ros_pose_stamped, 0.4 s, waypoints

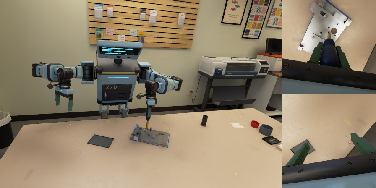R 454 -382 232, 12 -12 -98, -71 -70 0, 110. L 518 168 174, 1 -1 -100, -99 17 -1, 34. Base. Camera 1467 -184 731, -89 27 -38, 26 96 7
right_pose: {position: {x: 0.4536, y: -0.3818, z: 0.2315}, orientation: {x: 0.919, y: -0.383, z: 0.082, w: 0.033}}
right_gripper: {position: 0.1100}
left_pose: {position: {x: 0.5184, y: 0.1681, z: 0.1741}, orientation: {x: 0.646, y: -0.764, z: 0.006, w: 0.000}}
left_gripper: {position: 0.0338}
base: {forward: 0.0000, left: 0.0000, turn_left: 0.000}

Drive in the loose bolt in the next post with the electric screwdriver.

right_pose: {position: {x: 0.4535, y: -0.3819, z: 0.2316}, orientation: {x: 0.919, y: -0.383, z: 0.082, w: 0.033}}
left_pose: {position: {x: 0.5183, y: 0.1682, z: 0.1727}, orientation: {x: 0.645, y: -0.764, z: 0.005, w: 0.000}}
left_gripper: {position: 0.0001}
